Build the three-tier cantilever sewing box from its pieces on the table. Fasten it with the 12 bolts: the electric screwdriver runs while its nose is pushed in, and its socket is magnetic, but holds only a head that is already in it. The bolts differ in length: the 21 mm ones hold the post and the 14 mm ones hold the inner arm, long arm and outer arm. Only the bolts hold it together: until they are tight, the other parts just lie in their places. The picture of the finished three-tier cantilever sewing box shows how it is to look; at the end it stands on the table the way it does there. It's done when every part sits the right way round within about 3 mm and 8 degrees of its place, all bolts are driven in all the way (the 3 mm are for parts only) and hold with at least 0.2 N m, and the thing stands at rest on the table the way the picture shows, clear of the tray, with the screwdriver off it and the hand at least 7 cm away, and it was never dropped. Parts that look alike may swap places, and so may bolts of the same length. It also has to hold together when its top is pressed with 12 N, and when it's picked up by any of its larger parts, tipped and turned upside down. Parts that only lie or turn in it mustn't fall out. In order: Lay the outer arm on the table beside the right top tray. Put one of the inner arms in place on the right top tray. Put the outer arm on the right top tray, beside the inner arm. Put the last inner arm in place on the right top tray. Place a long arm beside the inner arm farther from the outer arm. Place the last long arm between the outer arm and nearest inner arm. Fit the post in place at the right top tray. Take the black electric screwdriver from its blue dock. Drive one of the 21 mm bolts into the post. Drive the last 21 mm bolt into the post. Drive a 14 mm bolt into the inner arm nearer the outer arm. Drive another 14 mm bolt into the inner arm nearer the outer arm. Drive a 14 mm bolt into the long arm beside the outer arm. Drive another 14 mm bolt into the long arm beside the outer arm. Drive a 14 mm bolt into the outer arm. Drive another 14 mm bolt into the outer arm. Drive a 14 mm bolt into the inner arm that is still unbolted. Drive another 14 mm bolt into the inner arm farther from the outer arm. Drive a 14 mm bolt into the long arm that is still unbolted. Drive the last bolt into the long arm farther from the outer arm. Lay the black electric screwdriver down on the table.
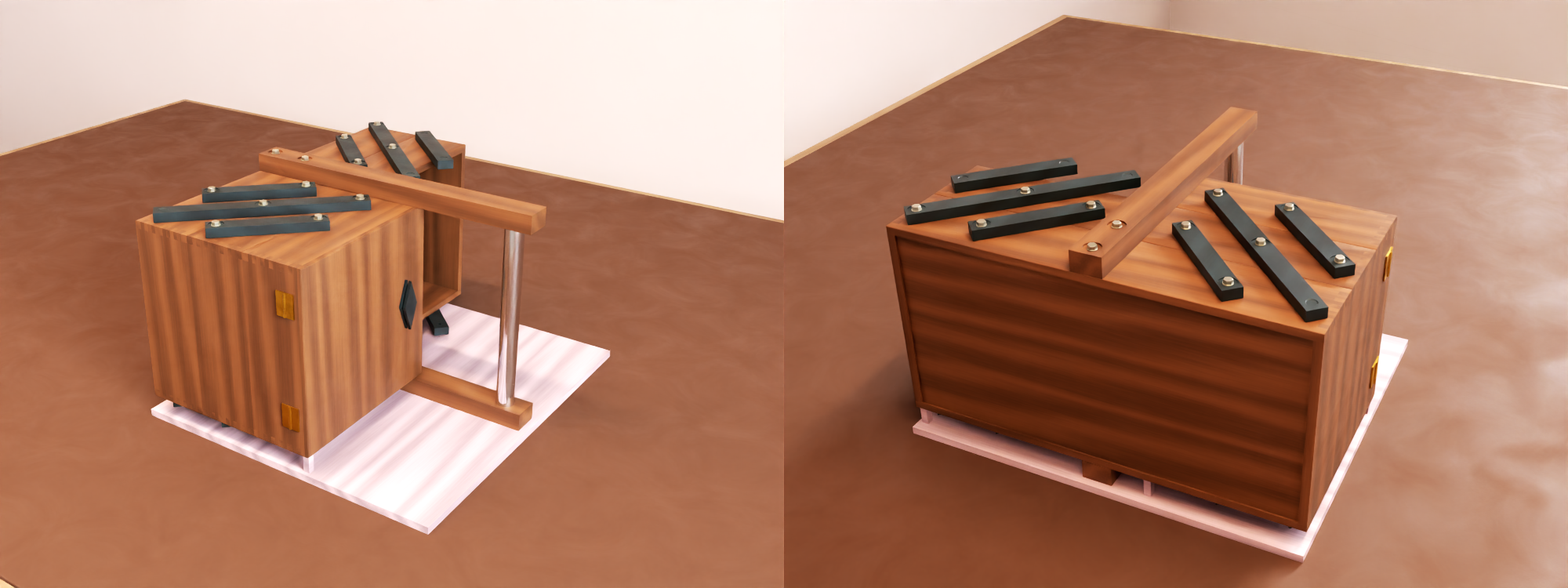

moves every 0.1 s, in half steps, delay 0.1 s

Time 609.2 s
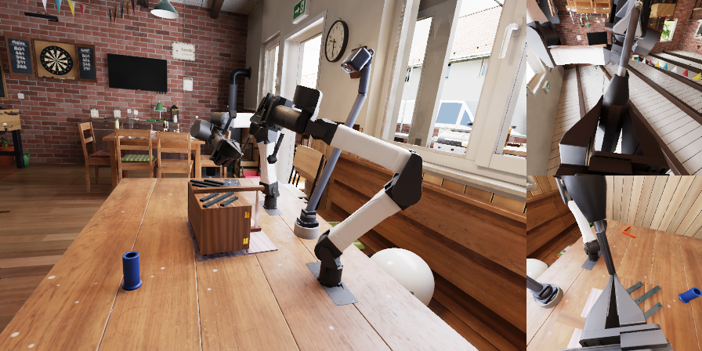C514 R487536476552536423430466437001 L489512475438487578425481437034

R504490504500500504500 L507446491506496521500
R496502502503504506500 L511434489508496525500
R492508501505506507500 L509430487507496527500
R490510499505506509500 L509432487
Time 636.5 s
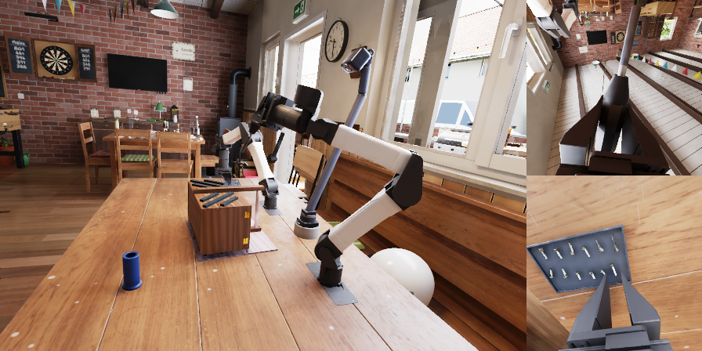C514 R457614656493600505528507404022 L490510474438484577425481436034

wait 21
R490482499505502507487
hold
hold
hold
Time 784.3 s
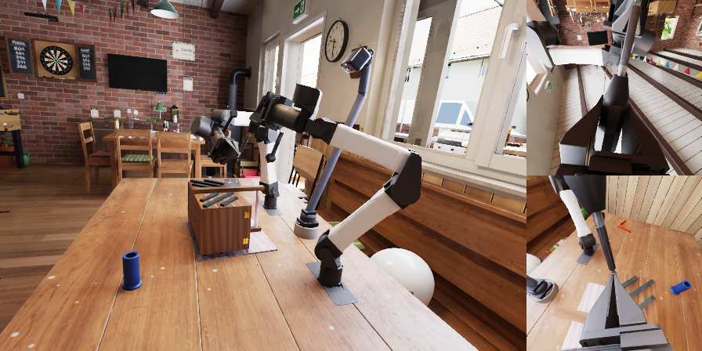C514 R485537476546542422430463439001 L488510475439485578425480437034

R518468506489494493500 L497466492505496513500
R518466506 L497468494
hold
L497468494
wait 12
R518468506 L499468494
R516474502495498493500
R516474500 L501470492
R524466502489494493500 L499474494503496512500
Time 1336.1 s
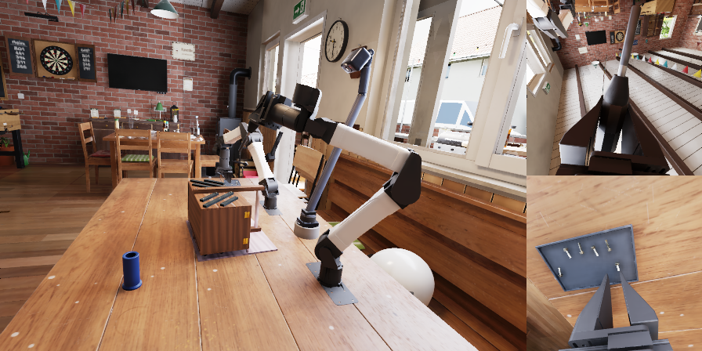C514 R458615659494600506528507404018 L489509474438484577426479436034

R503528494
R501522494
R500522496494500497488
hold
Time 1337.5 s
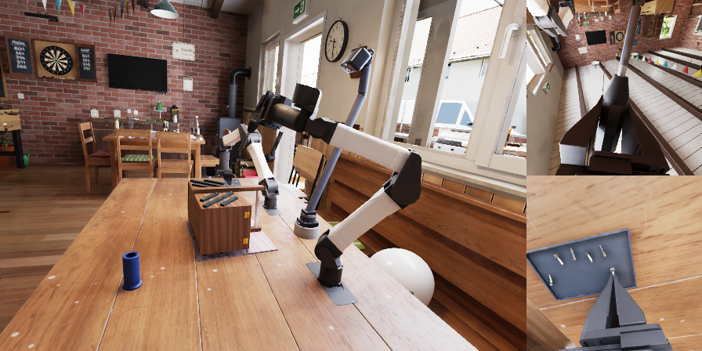C514 R459617658495600503528504404001 L489509474438484577426479436034

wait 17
R498494500500500500500
R496452500502502502500
R491422485501506506500
R482406460495512508500
R474404423487520509500
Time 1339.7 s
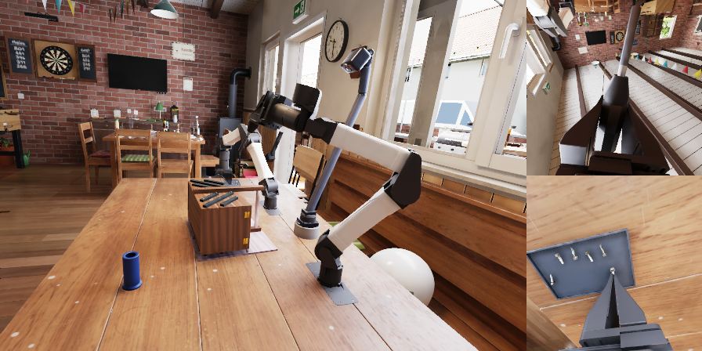C514 R459614657496600502527503404001 L489509474438484577426479436034

R470418376477524506500
R467434344470528503500
R465446328466530501500
R471454324464532496500
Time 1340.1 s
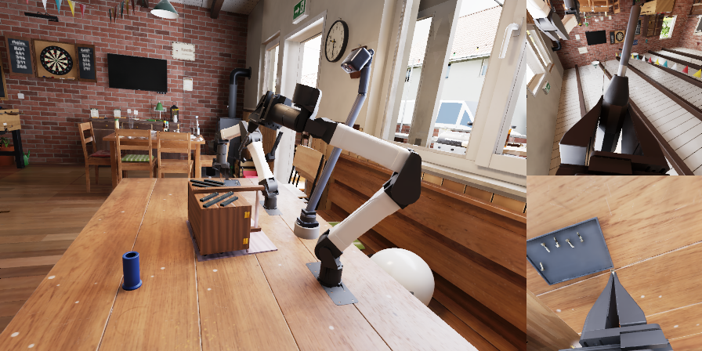C514 R453605643493600495519496402001 L489509474438484577426479436034

R477458325464534494500
R481456327466534495500
R483452331469536493500
R485448332469536493500
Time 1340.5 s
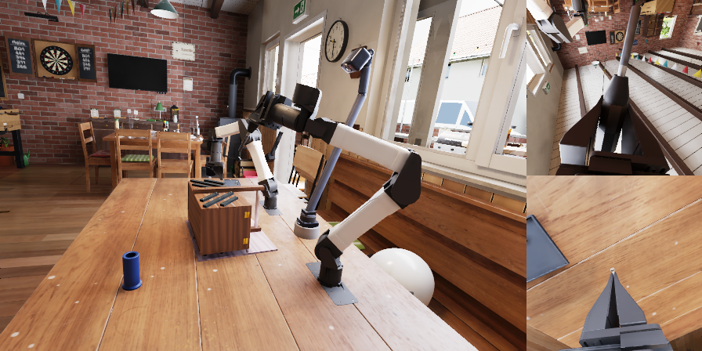C514 R449601621494598482509482402001 L489509474438484577426479436034

R487446332469538493500
R491446332469538491500
R495446331467538489500
R497444333467538487500
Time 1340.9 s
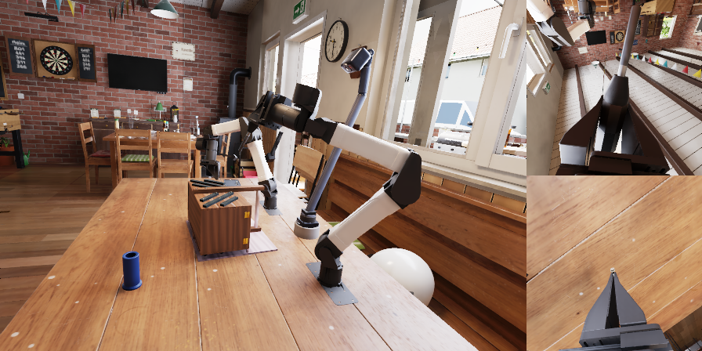C514 R445596600494596471497471404001 L489509474438484577426479436034

R496442335467536487500
R500442339467536485500
R504440344468536483500
R503440346468536483500
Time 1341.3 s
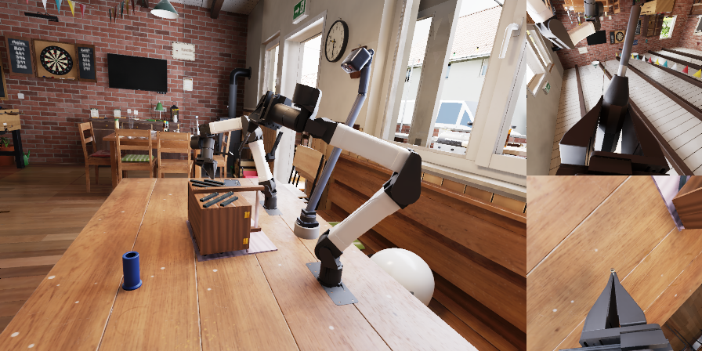C514 R443590579494592461484460410001 L489509474438484577426479436034

R501438345467534485500
R503438346468534483500
R509436346468532481500
R513434347466530479500
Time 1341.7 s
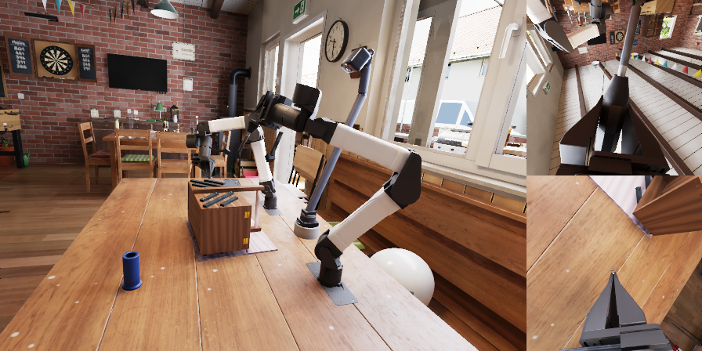C514 R443583560496587451472451417001 L489509474438484577426479436034

R519432349466528477500
R525430350466526475500
R529428352467524471500
R535426353467522469500
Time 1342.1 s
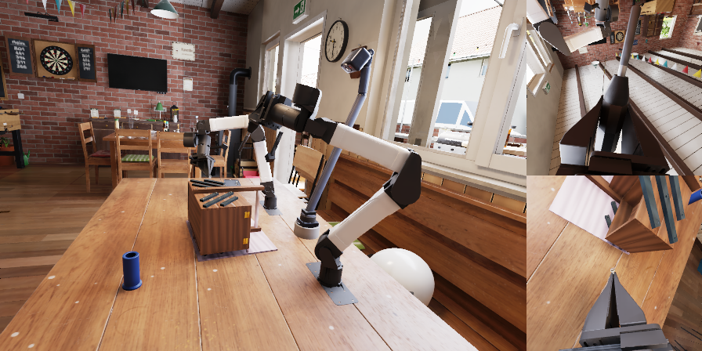C514 R446576540500580440460445426001 L489509474438484577426479436034

R543428356465520464500
R544422358465518464500
R544414360465514466500
R546408364467512465500
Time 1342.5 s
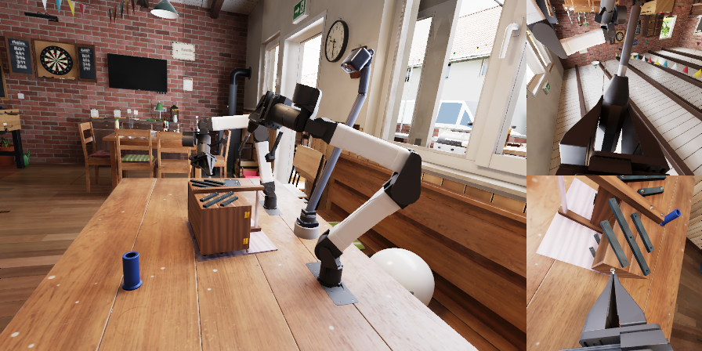C514 R452568520509572431449444435001 L489509474438484577426479436034

R550408366468508463500
R553412369470506459500
R555420371473502453500
R557422373477498451500
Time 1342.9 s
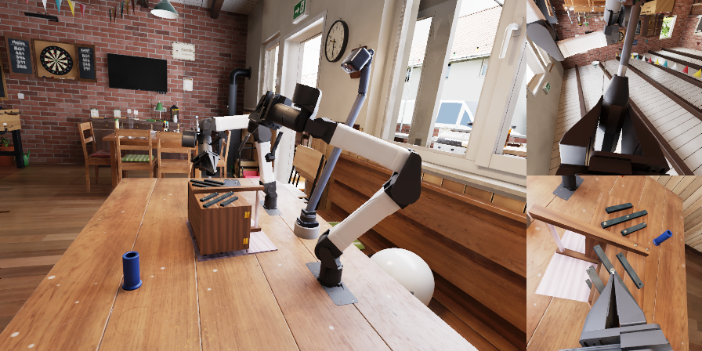C514 R461561503521562424438448441001 L489509474438484577426479436034

R563420378479496452500
R566420382481492452500
R572424387483488452500
R570426399486488456500
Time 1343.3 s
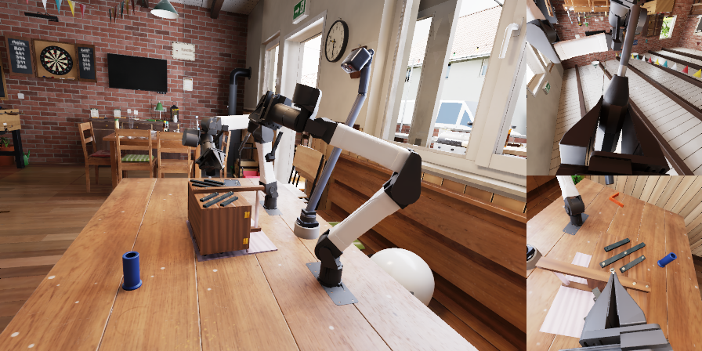C514 R472552487536551422432456441001 L489509474438484577426479436034

R565428414489488465500
R555428437492490477500
R544428466497496490500
R532434485498500498500
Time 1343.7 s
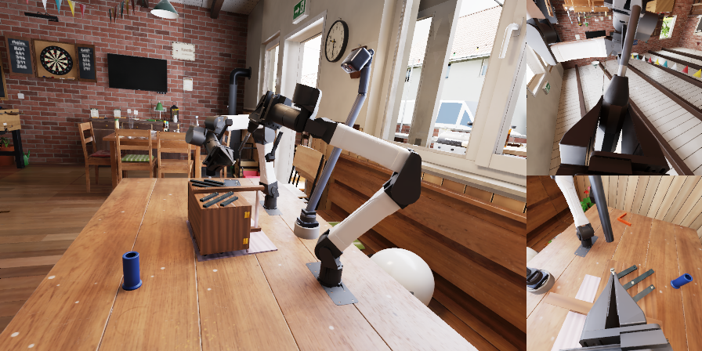C514 R481543477546544423432462437001 L489509474438484577426479436034

R524446496500502500500
R520456502500502500500
hold
hold
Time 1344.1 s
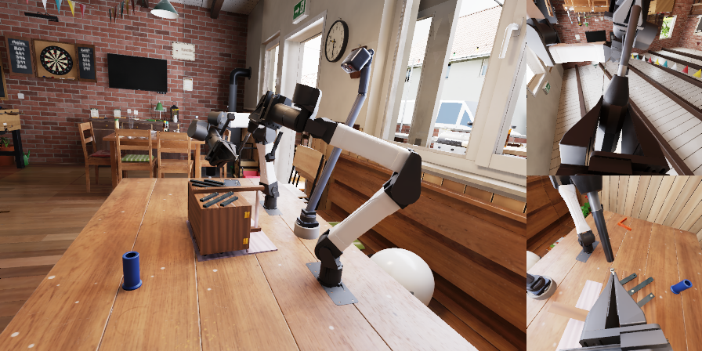C514 R483540476547544423431463437001 L489509474438484577426479436034

hold
hold
hold
hold
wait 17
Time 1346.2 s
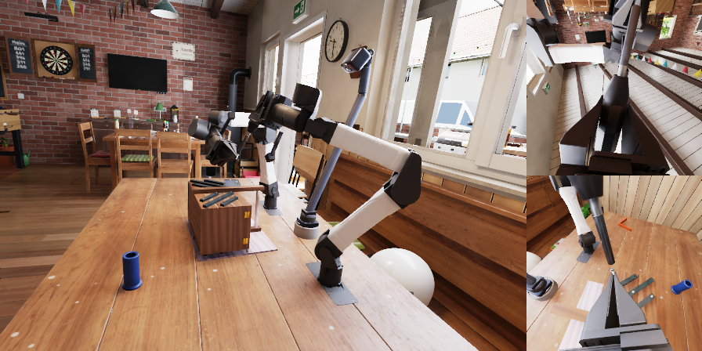C514 R483539476547543423431464437001 L489509474438484577426479436034

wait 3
R510476505498500504500 L511438493
R506478503494500499500 L507442495508498523500
R504478500490498495500 L502444496
R504476498 L500446496508498521500
R504474498489496493500 L496450498
R508470499488496495500 L494458497506498517500
R510466499486496495500 L494464495505498515500
R512464501486494497500 L495466493505496515500
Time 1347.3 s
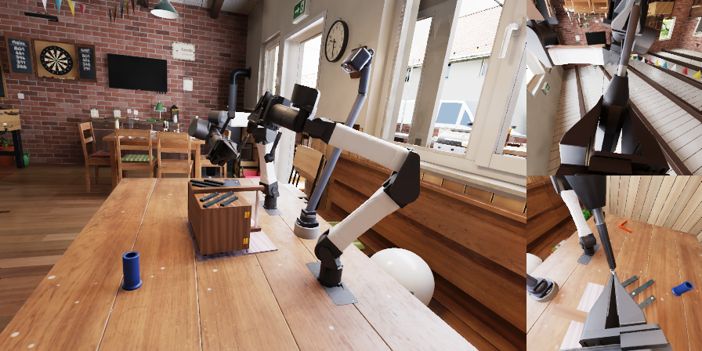C514 R484538476548541423431464438001 L487510474438485577426480436034

R512464501486494497500 L495468493505496513500
L495470493
R512464501
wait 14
R510466503 L497466494
R504476502492498495500 L505450492506498519500
R498484504497502494500 L513434491508498525500
R496486504 L515430491509498527500
R496484504497502492500 L515432491
R502480504495500493500 L511440493508498525500
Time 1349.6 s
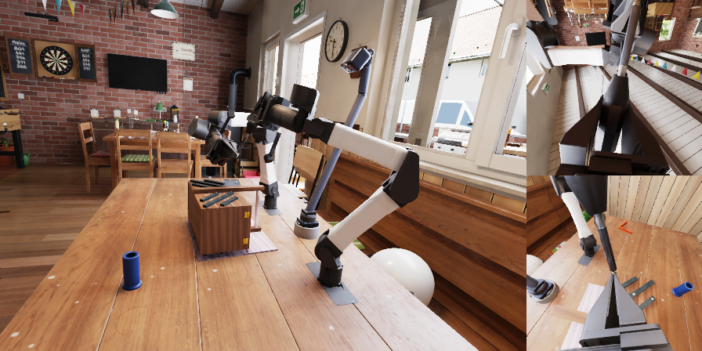C514 R483538476548541422430465438001 L487510474438485577426480436034

R506474505493498493500 L507448493506498521500
R508468505491496493500 L505454492504498519500
R510466505489496493500 L503458492504496517500
R512464505 L503460492
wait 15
R510468505491498493500 L503460492505496515500
R508472503492500495500 L501464492
R514470501492498495500 L501468492505496513500
R526462503486492497500 L499472492503496510500
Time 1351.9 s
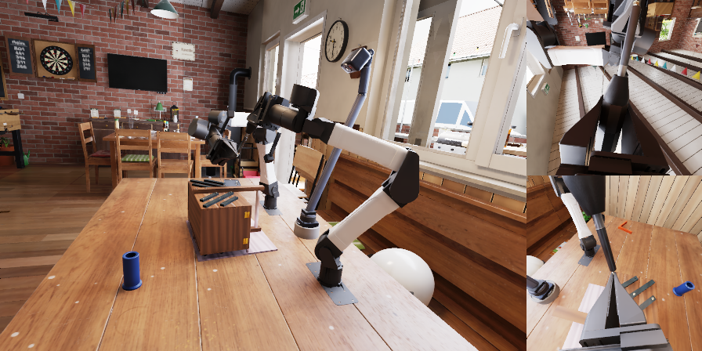C514 R483537476548541422429466438001 L487510474438485577426480436034

R526458505484490496500 L499476494
R516462506488496497500 L497480494503496508500
R510464505 L495484493
R509462507488498497500 L493488493501496506500
R513456507484496496500
R517450512478492498500 L493490493
R521448512476488500500
R523448514474488501500
R519452512478490502500
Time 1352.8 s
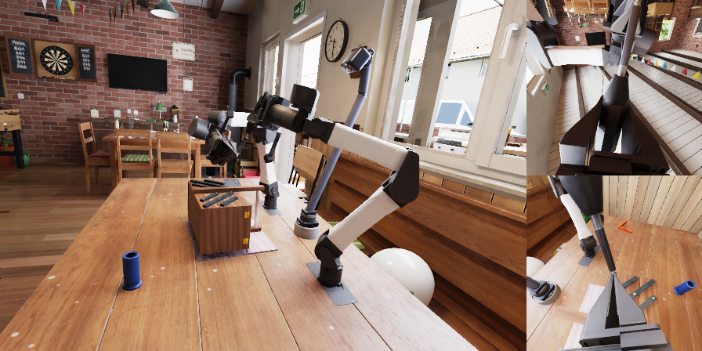C514 R483537476548541422429466438001 L487511474438486577426480436034

R513458509484494500500
R509460507486496499500
R507462507488498499500
R511458509484496498500
R515452514478492500500
R517448516474488501500
R519448516474488503500
R517452514478490502500
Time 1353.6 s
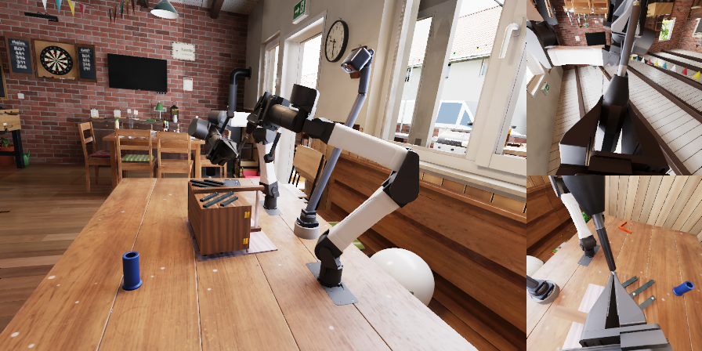C514 R483537476548540422430464439001 L487511474438486577426480436034

R513458509484496498500
R514462505490498497500
R520462504490496495500
R524458502488494495500
R528452505482490496500
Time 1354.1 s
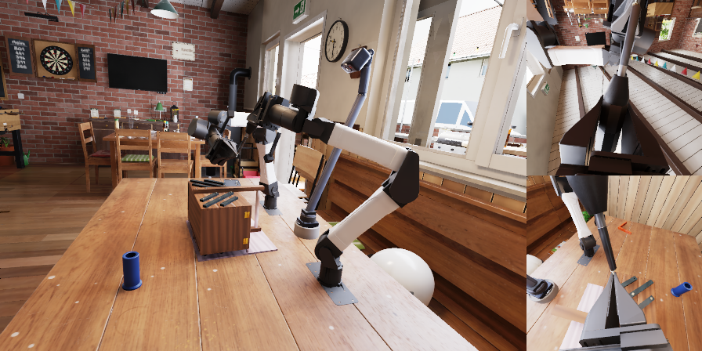C514 R483537476548540422430464438001 L487511474437486577426480436034

R531450507480488496500
R531448507
R530452505482490496500
R526460503488494495500
R520464502490496495500
R516464504488496499500
R514464505486496503500
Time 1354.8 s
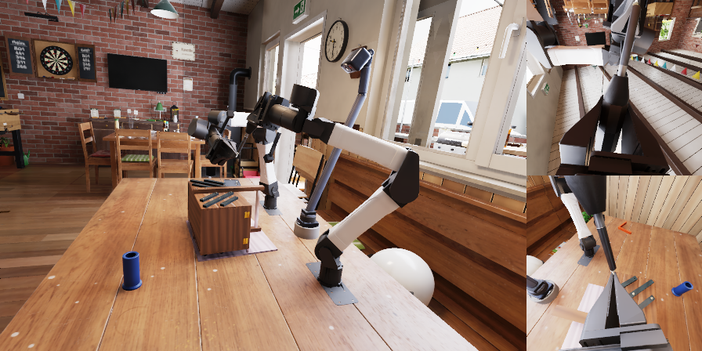C514 R483537476548540422430465438001 L487510474437486577426480436034

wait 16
R521456508482492500500 L488500495500496500500
R533438509476488498500 L480522496497494494500
R543420512471484493500 L474544495495494485500
R555404518465480492500 L470564497492492477500
R562390522459476490500 L466584497491492471500
R572378525455472489500 L468596497489492467500
R576374528453470487500 L468602495487492465500
R575374530
hold
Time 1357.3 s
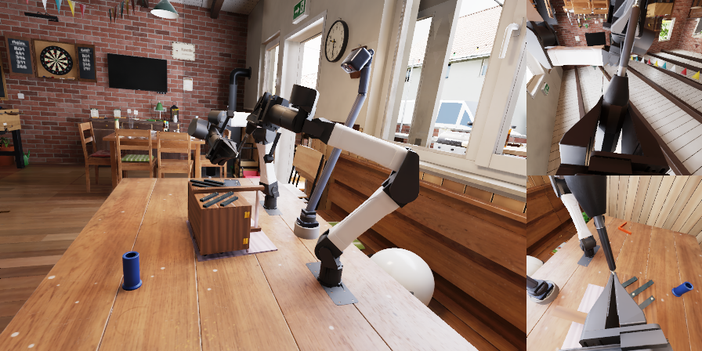C514 R483536476548539422430464439001 L486512475437488577426480436034

hold
R558396526463476492500 L477570492492492475500
R537432516476486496500 L489522491499494494500
R519462510488494501500 L501482490503496508500
